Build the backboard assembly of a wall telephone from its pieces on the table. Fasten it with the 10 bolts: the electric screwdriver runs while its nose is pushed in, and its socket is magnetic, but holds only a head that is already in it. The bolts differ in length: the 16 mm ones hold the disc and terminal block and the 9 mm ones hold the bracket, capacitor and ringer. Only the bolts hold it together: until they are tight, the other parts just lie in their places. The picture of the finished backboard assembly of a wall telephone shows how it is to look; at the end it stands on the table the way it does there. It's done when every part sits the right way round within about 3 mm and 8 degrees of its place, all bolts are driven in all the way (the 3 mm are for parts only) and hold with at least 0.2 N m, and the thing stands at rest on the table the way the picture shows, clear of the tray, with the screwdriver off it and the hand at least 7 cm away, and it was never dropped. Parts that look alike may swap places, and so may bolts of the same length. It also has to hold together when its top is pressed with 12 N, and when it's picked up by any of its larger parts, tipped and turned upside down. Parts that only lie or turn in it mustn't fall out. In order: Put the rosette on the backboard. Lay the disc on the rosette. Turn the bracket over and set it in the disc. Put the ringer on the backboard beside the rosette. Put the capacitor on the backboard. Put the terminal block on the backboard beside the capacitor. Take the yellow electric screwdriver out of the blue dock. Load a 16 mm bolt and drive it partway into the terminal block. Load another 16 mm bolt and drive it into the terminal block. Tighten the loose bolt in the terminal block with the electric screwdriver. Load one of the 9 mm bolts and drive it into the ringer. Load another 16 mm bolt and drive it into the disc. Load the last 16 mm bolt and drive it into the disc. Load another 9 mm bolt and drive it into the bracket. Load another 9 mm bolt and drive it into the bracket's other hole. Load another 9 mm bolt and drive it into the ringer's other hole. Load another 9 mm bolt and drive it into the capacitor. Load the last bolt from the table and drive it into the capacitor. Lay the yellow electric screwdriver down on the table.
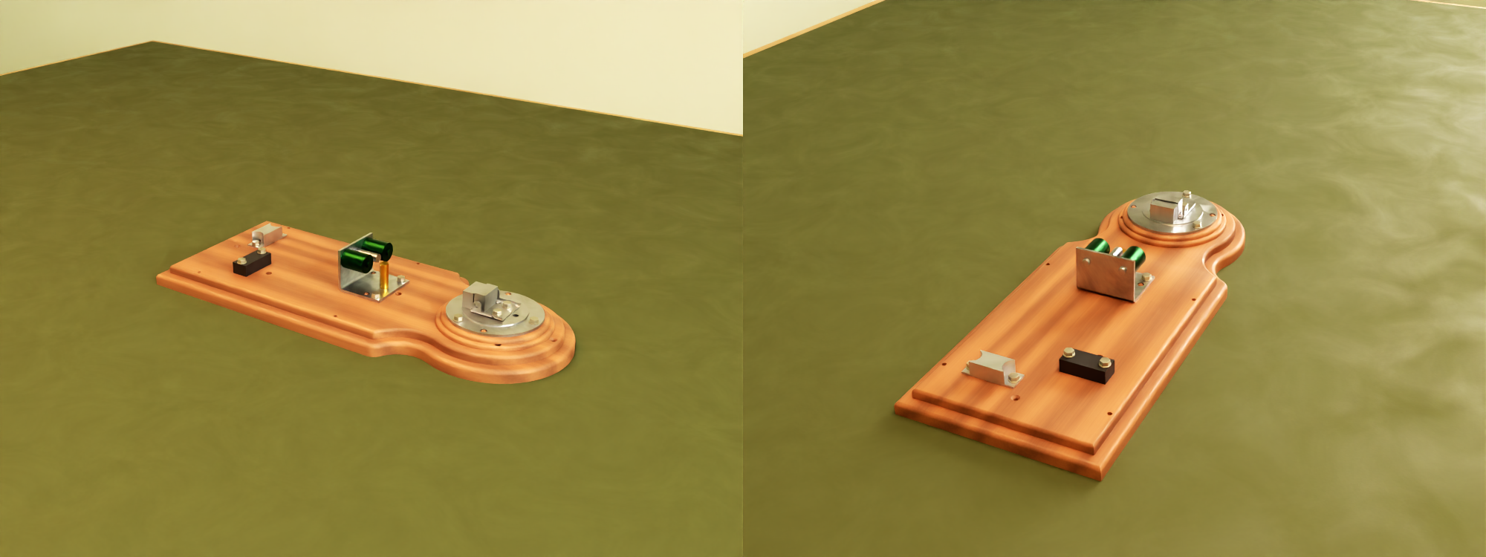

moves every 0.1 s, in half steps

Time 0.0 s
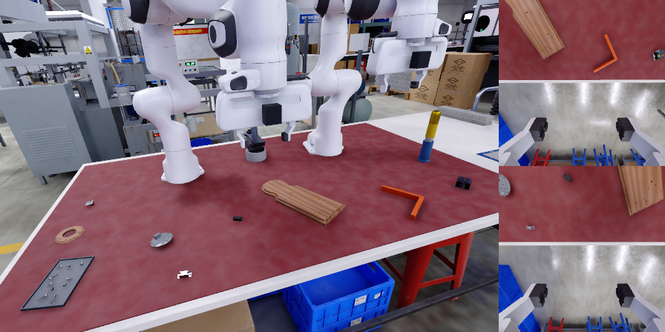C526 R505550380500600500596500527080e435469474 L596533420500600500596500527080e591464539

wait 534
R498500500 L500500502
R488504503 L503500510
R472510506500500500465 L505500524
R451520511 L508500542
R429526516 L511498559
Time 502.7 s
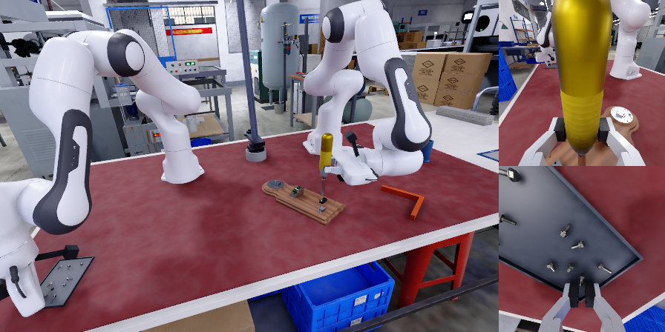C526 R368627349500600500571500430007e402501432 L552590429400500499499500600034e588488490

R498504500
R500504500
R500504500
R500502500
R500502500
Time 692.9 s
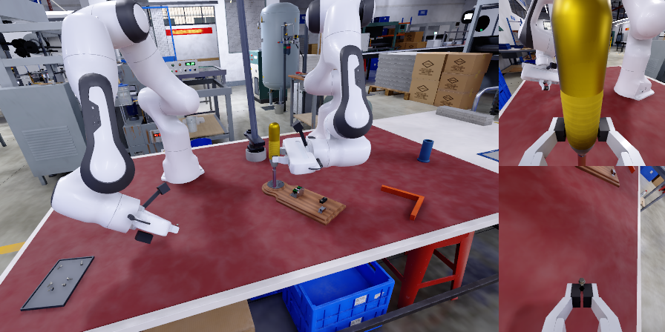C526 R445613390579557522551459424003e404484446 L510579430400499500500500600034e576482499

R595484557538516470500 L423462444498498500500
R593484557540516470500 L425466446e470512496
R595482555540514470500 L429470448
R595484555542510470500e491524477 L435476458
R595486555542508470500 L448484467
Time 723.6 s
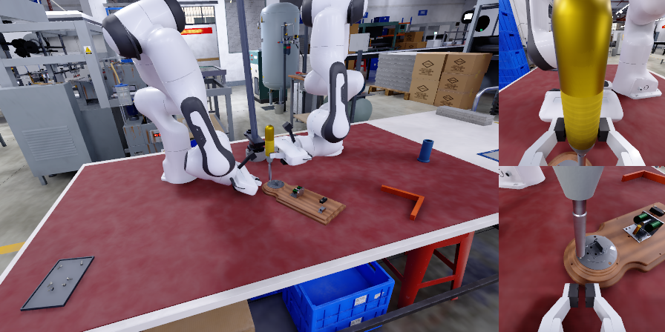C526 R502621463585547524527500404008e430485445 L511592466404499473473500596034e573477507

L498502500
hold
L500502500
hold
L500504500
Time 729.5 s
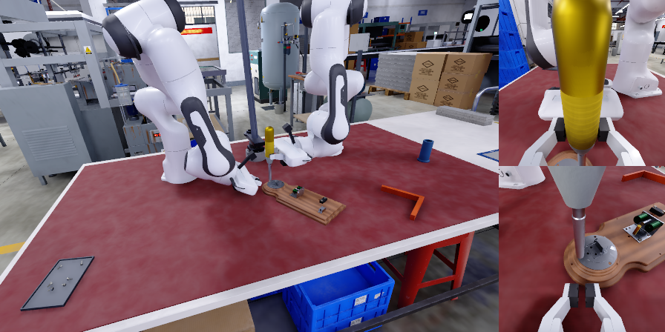C526 R502621463585547524527500404008e430485445 L511594466404499473473500596034e573478506

L500504500
hold
hold
hold
hold
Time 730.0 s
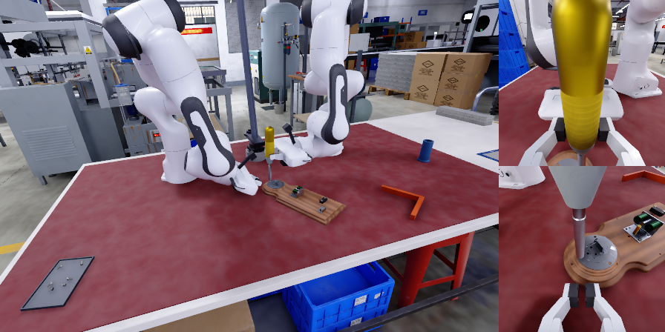C526 R502621463585547524527500404008e430485445 L511594466404499473473500596034e573478506

hold
hold
hold
hold
hold
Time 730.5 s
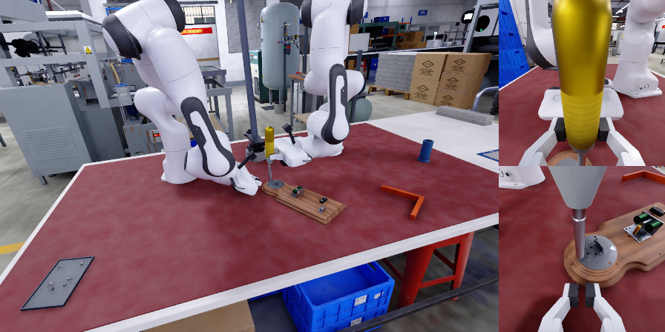C526 R502621463585547524527500404008e430485445 L511594466404499473473500596034e573478506

hold
hold
hold
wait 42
R502500498
R506500494500498502500 L500504500
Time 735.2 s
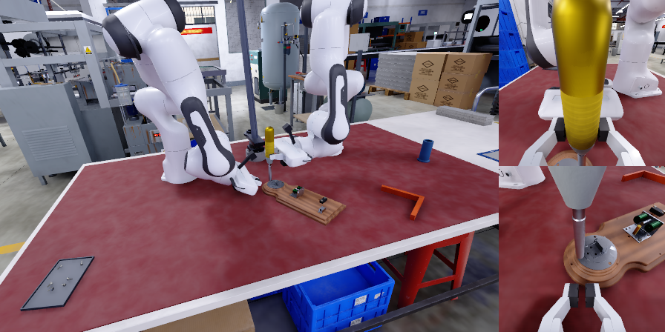C526 R502621463585547524527500404008e430485445 L511594466404499473473500596034e573478506

R511500487500494502500
R521500475498490504500 L500506500
R528502464496486506500e508504498
R536498456496482508500
R539498454496482508500
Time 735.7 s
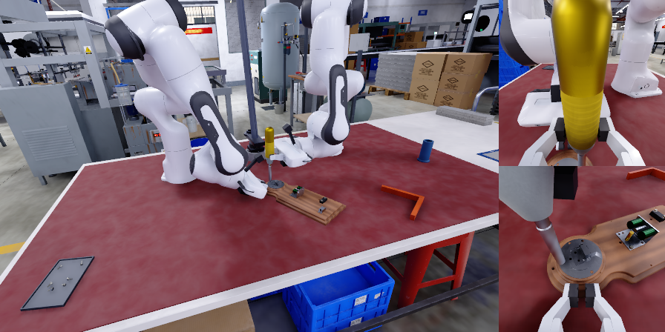C526 R508621455580551532537500407008e432486444 L511594466404499473473500596034e572478506

R539498456494482508500
R536500460496484508500
R530500466496486506500
R524502473496490504500
R515504485498494504500
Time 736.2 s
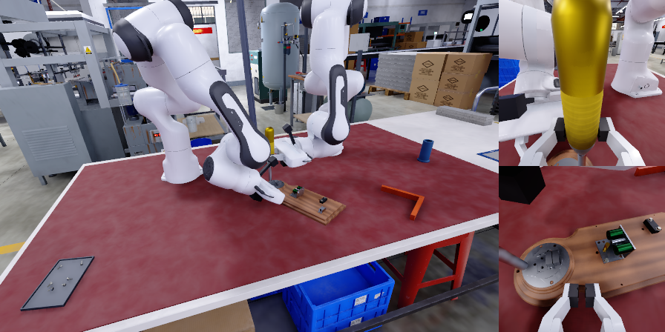C526 R517621445571556542550500414008e437488443 L511594466404499473473500596034e572478506

R508506494498498502500
R502506498
R500504498 L500504502
R500502498
R502502500
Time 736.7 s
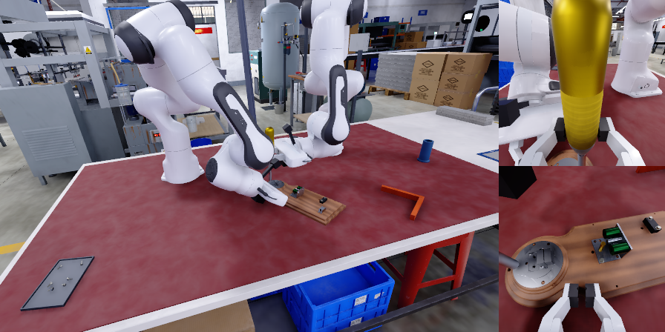C526 R518623444570557542551500414008e438489442 L511594466404499473473500596034e572478506

hold
R500502500 L500504500
hold
R500502500 L500506500
R500502500
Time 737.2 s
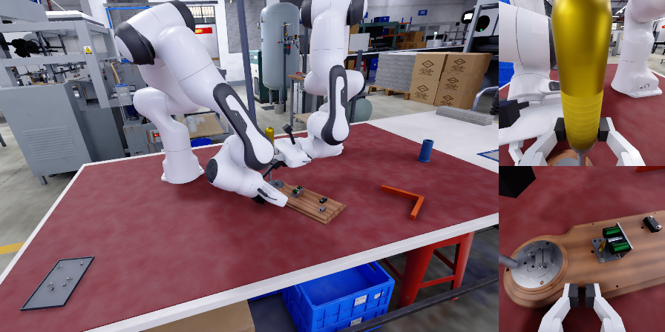C526 R518623444570557542551500414008e438490442 L511595466404499473473500596034e572478505

R500502500
R500502500
R500502500
hold
L500504500
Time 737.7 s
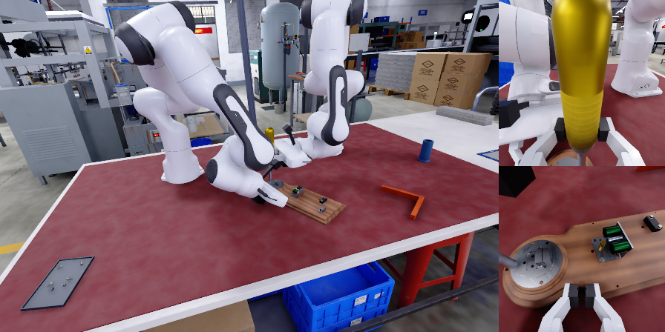C526 R518623444571557542551500414007e438490442 L511595466404499473473500596034e572478505

hold
hold
L500504500
hold
hold
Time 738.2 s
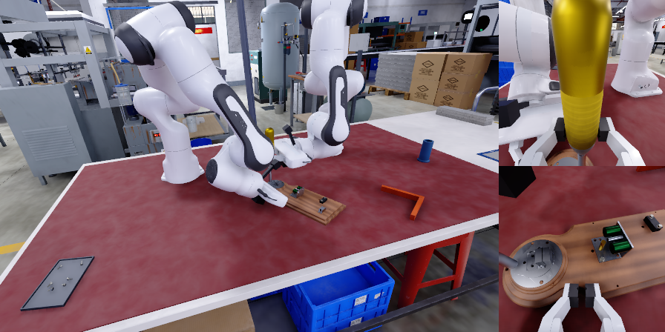C526 R518623444570557542551500414007e438490442 L511595466404499473473500596034e572478505

hold
L498504500
hold
L498504502
hold
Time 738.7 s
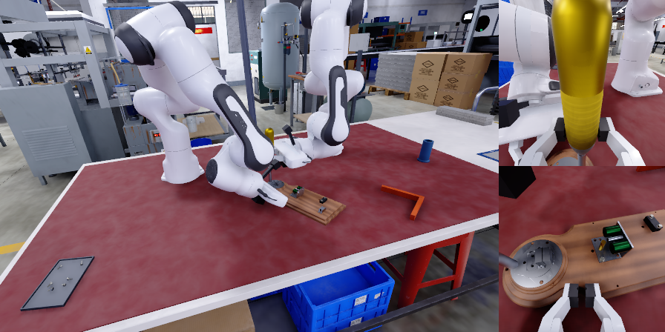C526 R518623444570557542551500414008e438490442 L511595466404499473473500596034e572479505

L500504500
L500504500
hold
hold
hold
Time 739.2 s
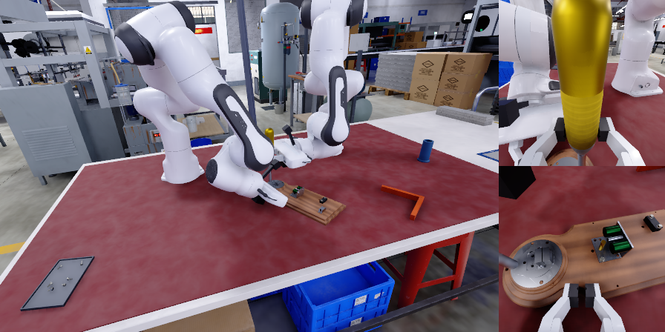C526 R518623444570557542551500414007e438490442 L511595466404499473473500596034e572479505

hold
hold
hold
hold
hold
hold
L500504500
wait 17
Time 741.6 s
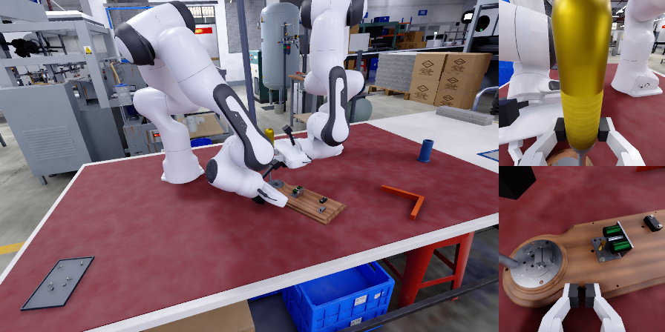C526 R518623444570557542551500414007e438490442 L511595466404499473473500596034e572479505

hold
hold
hold
hold
hold
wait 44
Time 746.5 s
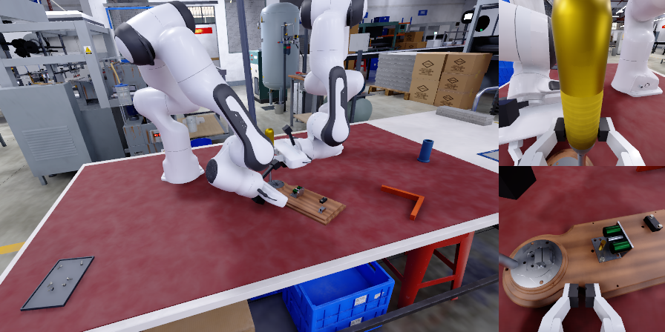C526 R518623444570557542551500414007e438490442 L511595466404499473473500596034e572479505

hold
L500502500
L500496500
L500490500
L502488500
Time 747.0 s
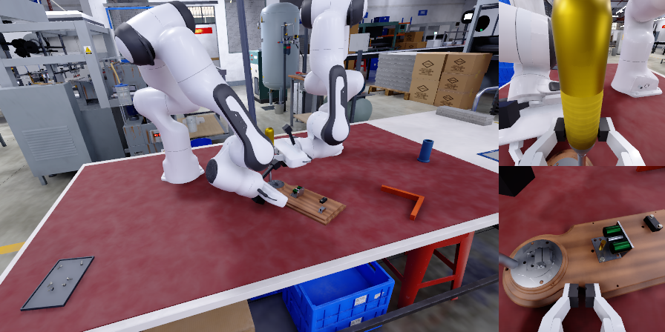C526 R518623444570557542551500414007e438490442 L511595466404499473473500596034e572478505

L500484500
R498498498 L500486500
R492490494 L498490500
R477482485
R459478476 L498496500
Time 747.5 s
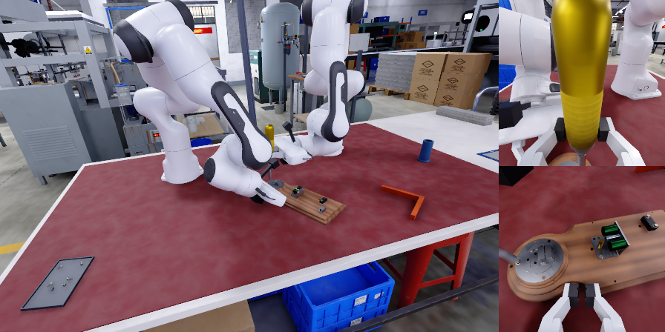C526 R516621443571557542551500414008e436488443 L511592466404499473473500596034e573476508

R438478466
R421480456
R411484453
R405490455
R407492457
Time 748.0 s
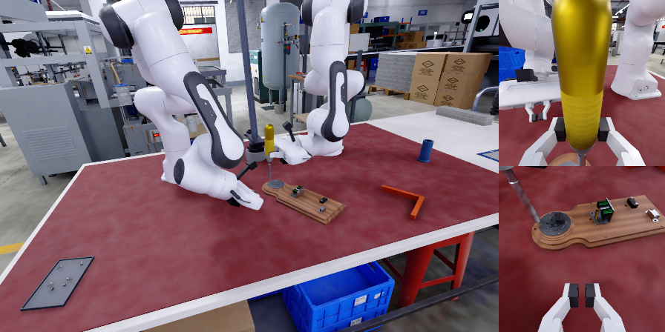C526 R498617433571558541551500414008e427481449 L511592466404499473473500596034e573476508

R411492459
R411490459
R405492457
R403492458
R405492459
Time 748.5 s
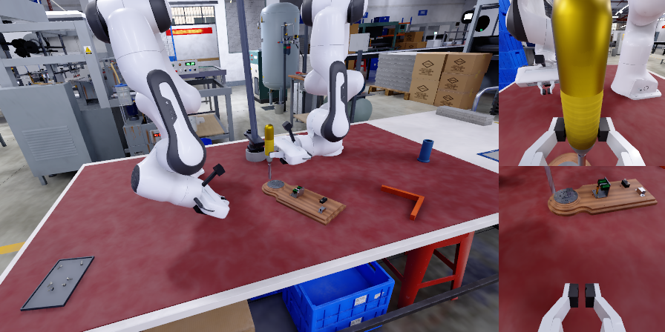C526 R471615421571557542551500414008e418479451 L511592466404499473473500596034e573476508

R405492459498498500500
R403494458496496502500
R401498458486492505497
R403504458474486507500
R403510458465476510500
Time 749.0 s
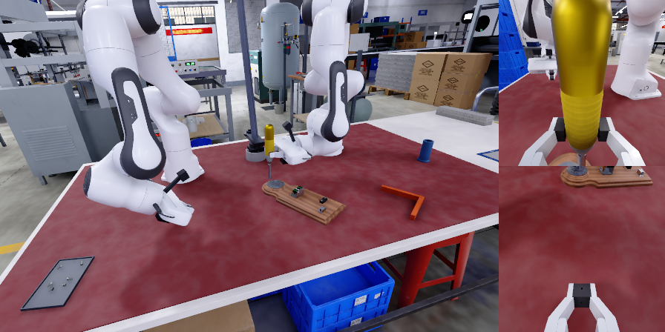C526 R448613411568562540555494416000e411479452 L511592466404499473473500596034e573476508

R401516454459470512500e480498505
R401518452455464517500
R403518452453462519500
R405516451455460519500
R407514455459462520500
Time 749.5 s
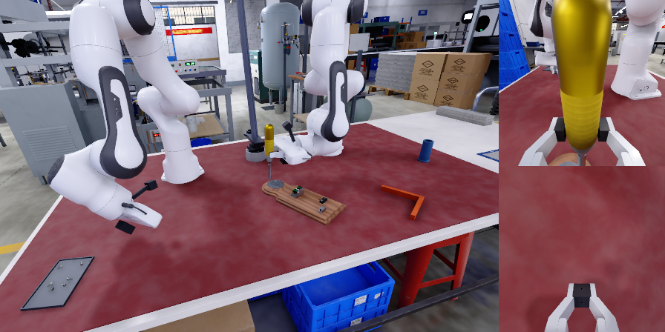C526 R419618398546584528581474447000e407479453 L511592466404499473473500596034e573476508

R407512457463460522500
R405512455465458524500
R401514452465454526500
R403514450468452528500
R409514451472454528500
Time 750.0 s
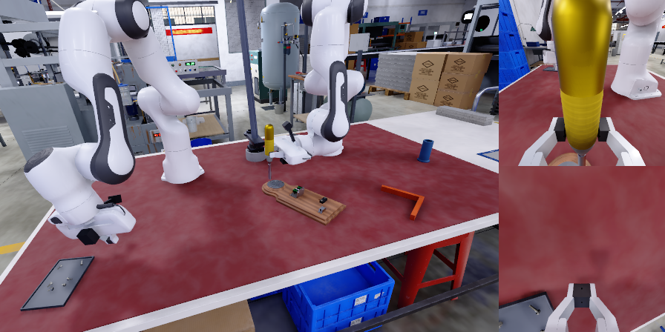C526 R393621386518598512598483492000e404481451 L511592466404499473473500596034e573476508

R417514457475460525500
R432510466481468521500
R455506479487478515500
R477504487493486510500
R492504494
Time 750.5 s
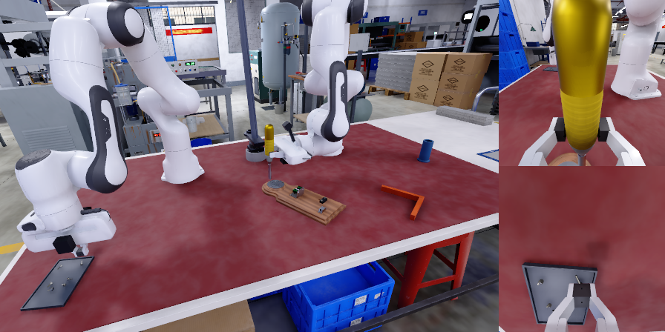C526 R378623379501600501598499519000e401484447 L511592466404499473473500596034e573476508

hold
hold
hold
hold
hold
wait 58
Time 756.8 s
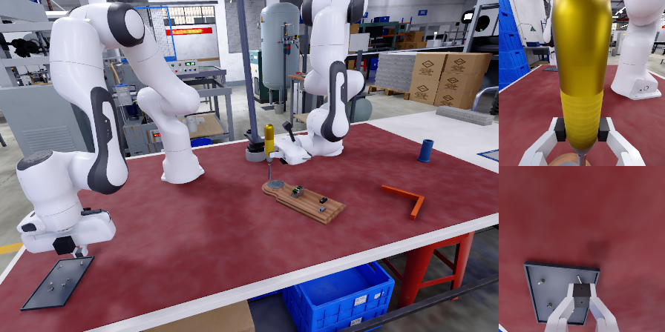C526 R377623379500600500598500520000e401484447 L511592466404499473473500596034e573476508

R500504500
R500510500
R500518500
R500516500498500500500
R500514500
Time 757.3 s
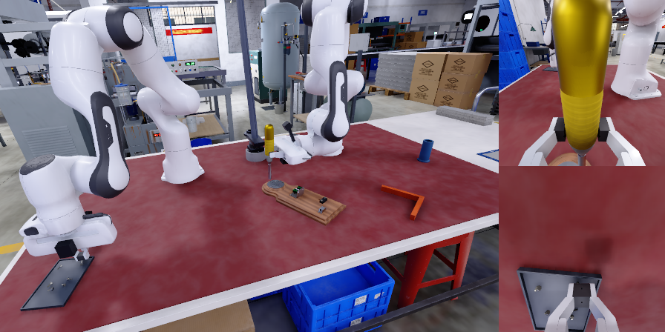C526 R377626379500600500598500520000e401486445 L511592466404499473473500596034e573476508

hold
R500504498
R502500496
R504502496
R504500494
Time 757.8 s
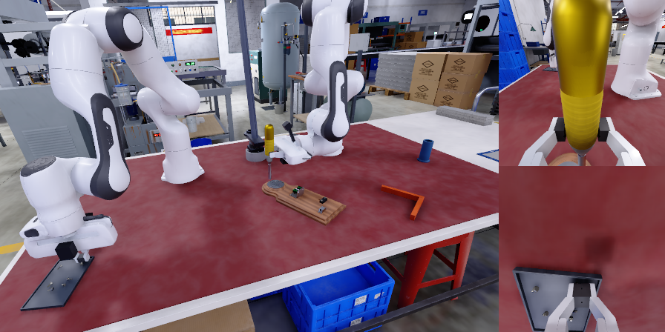C526 R378627378500600500598500519000e401487444 L511592466404499473473500596034e573476508

R502498496
R500494498500504500509
R498490500500512500500
R498490502500528500500
R500492502500548500500
